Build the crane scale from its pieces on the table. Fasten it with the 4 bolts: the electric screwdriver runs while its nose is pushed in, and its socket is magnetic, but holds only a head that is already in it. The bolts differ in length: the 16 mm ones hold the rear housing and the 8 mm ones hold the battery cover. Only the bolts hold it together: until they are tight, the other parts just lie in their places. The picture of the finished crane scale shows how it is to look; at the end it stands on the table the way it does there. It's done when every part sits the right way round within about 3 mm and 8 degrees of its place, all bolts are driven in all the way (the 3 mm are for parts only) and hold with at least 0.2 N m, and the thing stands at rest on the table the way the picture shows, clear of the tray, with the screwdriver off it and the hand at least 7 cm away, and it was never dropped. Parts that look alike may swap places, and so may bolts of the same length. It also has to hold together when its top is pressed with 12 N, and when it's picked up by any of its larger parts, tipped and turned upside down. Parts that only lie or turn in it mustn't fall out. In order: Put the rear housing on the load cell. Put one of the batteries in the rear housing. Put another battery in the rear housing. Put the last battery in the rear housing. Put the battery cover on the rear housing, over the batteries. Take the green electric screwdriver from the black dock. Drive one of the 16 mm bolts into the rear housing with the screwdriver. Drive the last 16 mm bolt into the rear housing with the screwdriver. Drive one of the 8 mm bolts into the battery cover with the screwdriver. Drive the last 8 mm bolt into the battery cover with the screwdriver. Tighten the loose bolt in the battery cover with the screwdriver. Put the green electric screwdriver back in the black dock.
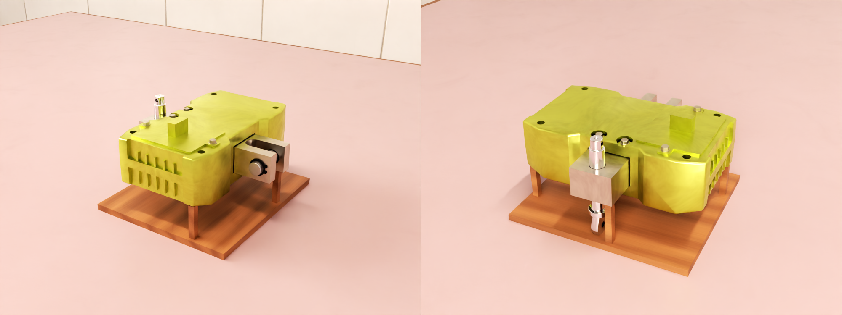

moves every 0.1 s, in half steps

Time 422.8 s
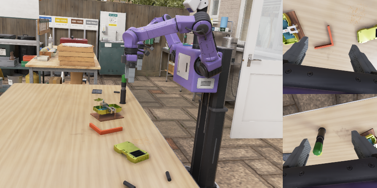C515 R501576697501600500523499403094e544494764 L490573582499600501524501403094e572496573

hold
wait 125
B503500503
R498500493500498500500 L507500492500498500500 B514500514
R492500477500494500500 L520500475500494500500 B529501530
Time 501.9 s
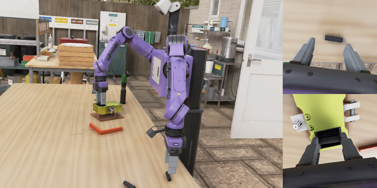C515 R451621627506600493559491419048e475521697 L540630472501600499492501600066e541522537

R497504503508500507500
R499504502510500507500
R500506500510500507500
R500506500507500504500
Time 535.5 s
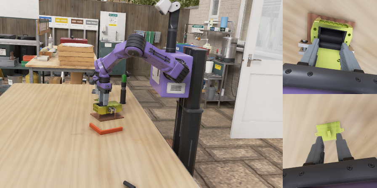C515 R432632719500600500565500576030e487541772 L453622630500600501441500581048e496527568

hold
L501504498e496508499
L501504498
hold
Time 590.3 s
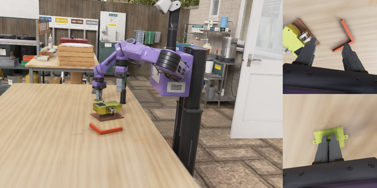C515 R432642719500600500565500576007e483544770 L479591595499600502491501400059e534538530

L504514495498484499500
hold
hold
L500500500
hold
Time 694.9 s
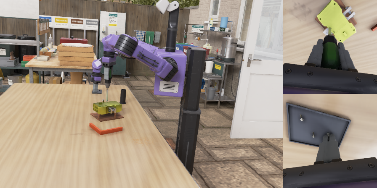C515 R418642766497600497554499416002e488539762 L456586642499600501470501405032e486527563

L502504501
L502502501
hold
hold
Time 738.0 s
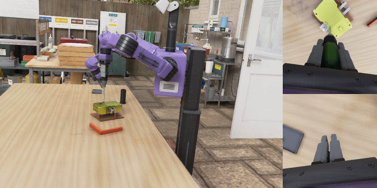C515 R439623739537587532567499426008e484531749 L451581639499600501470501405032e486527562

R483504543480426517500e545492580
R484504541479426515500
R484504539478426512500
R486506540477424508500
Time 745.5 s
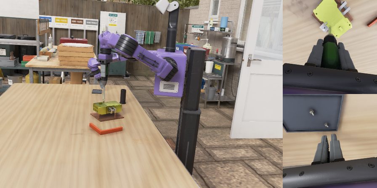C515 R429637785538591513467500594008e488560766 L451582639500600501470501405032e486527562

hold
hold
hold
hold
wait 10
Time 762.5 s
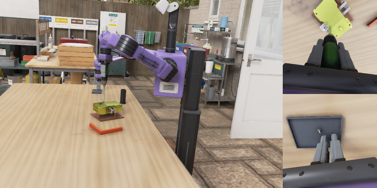C515 R420639782500600500472500596010e501558780 L451582639500600501470501405032e487528562

R501506498
R500510500
R500510500
R500510500
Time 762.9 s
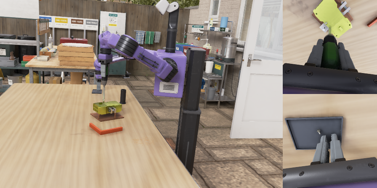C515 R420641782500600500472500596010e500558780 L451582639500600501470501405032e487528562

R500508500
R500508500
R500508500
R500506500
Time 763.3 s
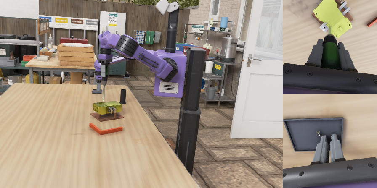C515 R420642782500600500472500596010e500559779 L451581639499600501470501405032e487528562

R500500500
hold
hold
hold
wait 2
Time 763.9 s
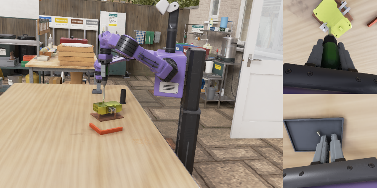C515 R420642782500600500472500596010e500559779 L451582639499600501470501405032e487528562

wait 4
R502498501
hold
R502498501500500500497
hold
hold
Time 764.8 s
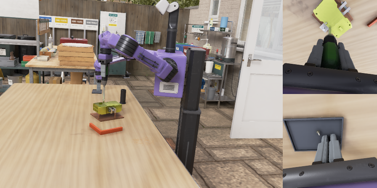C515 R420642782500600500472500596006e500559780 L451582639500600501470501405032e487528562

R500500500499500502497
hold
hold
R500500500500500500506
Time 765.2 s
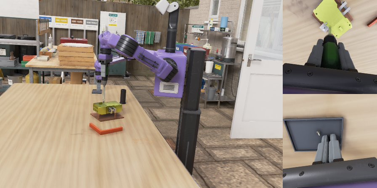C515 R420642782499600500472500596006e500559780 L451581639500600501470501405032e487528562

hold
hold
hold
hold
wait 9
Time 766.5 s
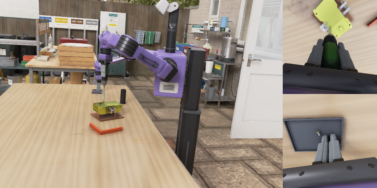C515 R420642782499600500472500596006e500559780 L451582639500600501470501405032e487528562

hold
hold
hold
hold
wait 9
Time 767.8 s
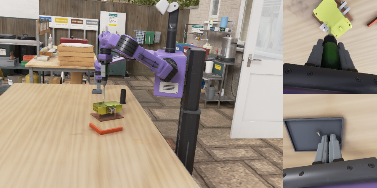C515 R420642782499600500472500596006e500559780 L451582639500600501470501405032e487528562

hold
hold
hold
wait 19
R501494498500502500500
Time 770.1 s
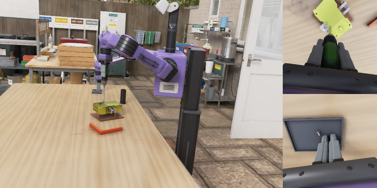C515 R420642782499600500473500596006e500559780 L451582639500600501470501405032e487528562

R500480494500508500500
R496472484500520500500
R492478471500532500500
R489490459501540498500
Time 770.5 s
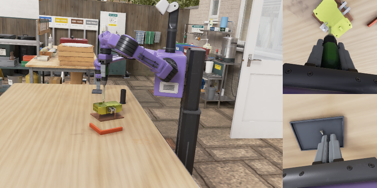C515 R419639780499600500483500599006e500557780 L451581639499600501470501405032e487528562

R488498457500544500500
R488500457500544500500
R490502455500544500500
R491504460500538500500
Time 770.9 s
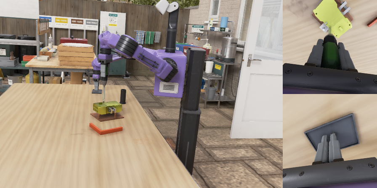C515 R417639772500600500510500599006e497555777 L451582639500600501470501405032e487528562

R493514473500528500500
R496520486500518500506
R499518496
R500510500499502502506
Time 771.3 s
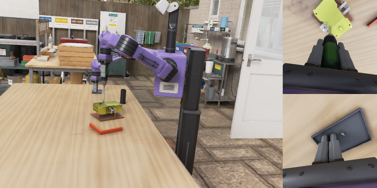C515 R416641768500600500524500597006e495555775 L451582639500600501470501405032e487528562

R500504500500500500500
R502502501500500500514
R500500500500500500505
R502500501500500500497
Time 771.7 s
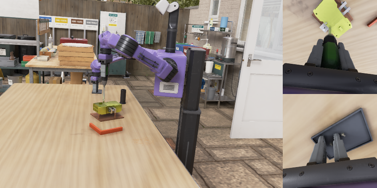C515 R416642768500600500524500597018e495555775 L451582639499600501470501405032e487528562

R500500500500500500497
hold
R500500500500500500497
R500498500500500500497
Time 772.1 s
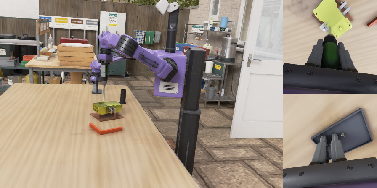C515 R416642768500600500524500597013e495555774 L451582639500600501470501405032e487528562

hold
hold
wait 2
R502500501500500500503
hold
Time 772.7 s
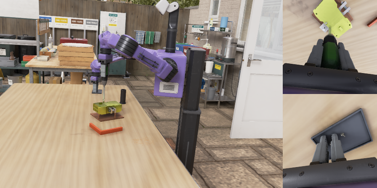C515 R416642768500600500524500597015e495555774 L451582639500600501470501405032e487528562

R502500501500500500497
hold
R500498500
R500488500500498500500
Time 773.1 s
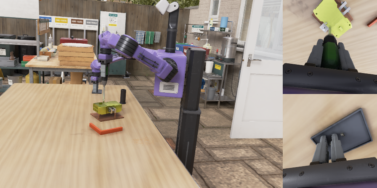C515 R416642769500600500524500597012e495555775 L451582639500600501470501405032e487528562

R504476499500496500500
R515474498501490498500e514492515
R526480497499482496503
R535490496500476494500
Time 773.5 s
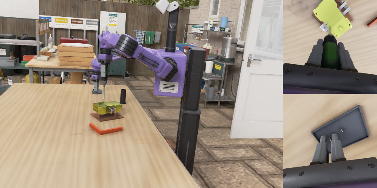C515 R418638768501600500519500598015e497554777 L451581639500600501470501405032e486527562

R537494496500476494497
R535496496499480496500
R530496497499484496497
R520498497499490498497
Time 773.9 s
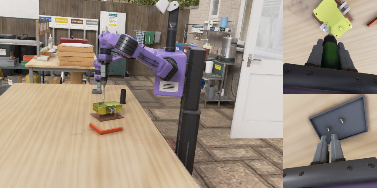C515 R424638767504600500505500600011e501553780 L451582639500600501470501405032e486527562

hold
hold
R500500500
hold
hold
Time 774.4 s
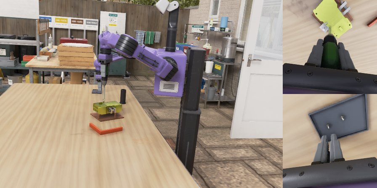C515 R425637767505600500503500600009e502553780 L451581639500600501470501405032e486527562

hold
hold
hold
hold
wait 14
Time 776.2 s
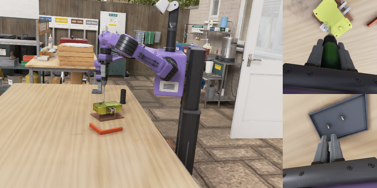C515 R425637767505600500503500600009e502553780 L451582639500600501470501405032e486527562

hold
hold
hold
hold
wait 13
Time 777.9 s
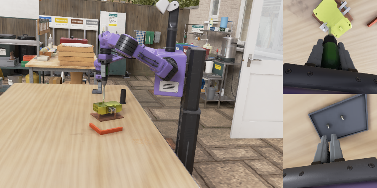C515 R425637767505600500503500600009e502553780 L451582639500600501470501405032e486527562

hold
hold
hold
hold
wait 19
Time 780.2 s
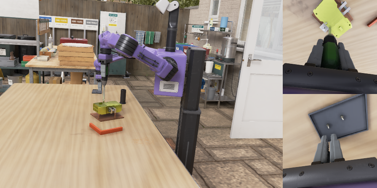C515 R425637767505600500503500600009e502553780 L451582639500600501470501405032e486527562

hold
hold
hold
hold
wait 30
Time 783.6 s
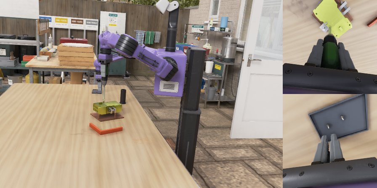C515 R425637767505600500503500600009e502553780 L451582639500600501470501405032e486527562

hold
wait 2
R496500501500498500500
R491502502
R489504501500496500500
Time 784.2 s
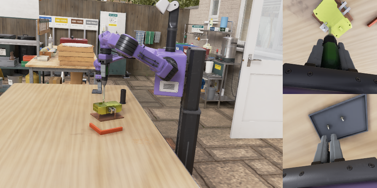C515 R425638767505600500503500600009e501553780 L451581639499600501470501405032e486527562

R489506501500496500500
R491508502500494500500
R491508502500494500500
R495510503
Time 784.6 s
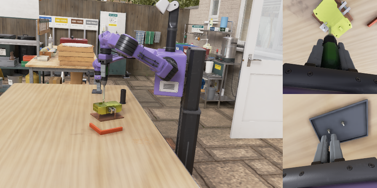C515 R423639768505600500499500600009e499554778 L451582639499600501470501405032e486527562

R498510501500496500500
R500512500
R500512500
R500510500
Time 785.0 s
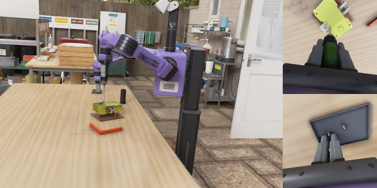C515 R422641768505600500498500600009e498555778 L451582639500600501470501405032e486527562

R500508500
R500506500
R500506500
R500500500
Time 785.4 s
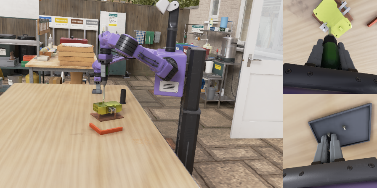C515 R422642768505600500498500600009e498555777 L451581639499600501470501405032e486527562

hold
hold
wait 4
R502500501
hold
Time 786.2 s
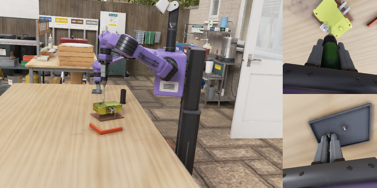C515 R422642768505600500498500600009e498555777 L451582639500600501470501405032e486527562

R502502501500500500497
hold
R502502501500500500497
hold
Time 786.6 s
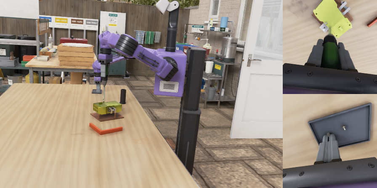C515 R422642768505600500498500600002e498555778 L451581639499600501470501405032e486527562

hold
R500502500500500500506
hold
hold
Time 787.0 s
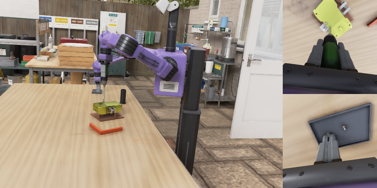C515 R422642768504600500498500600002e498555778 L451581639499600501470501405032e486527562

hold
hold
hold
hold
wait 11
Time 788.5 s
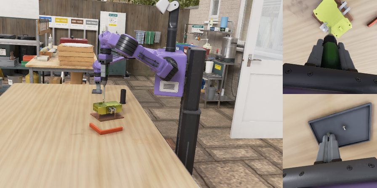C515 R422642768504600500498500600002e498555778 L451581639499600501470501405032e486527562

hold
hold
hold
hold
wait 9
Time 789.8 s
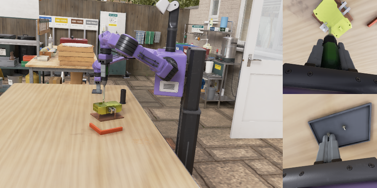C515 R422642768504600500498500600002e498555778 L451581639499600501470501405032e486527562

hold
hold
hold
hold
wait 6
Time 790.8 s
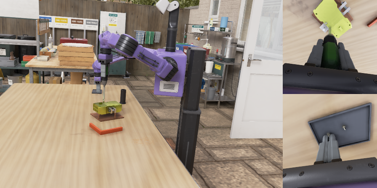C515 R422642768504600500498500600002e498555778 L451581639499600501470501405032e486527562

hold
hold
hold
hold
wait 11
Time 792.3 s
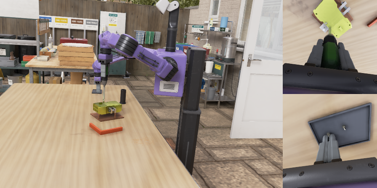C515 R422642768504600500498500600002e498555778 L451581639499600501470501405032e486527562

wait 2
L500500500
L501504502
L501508502
L501508502
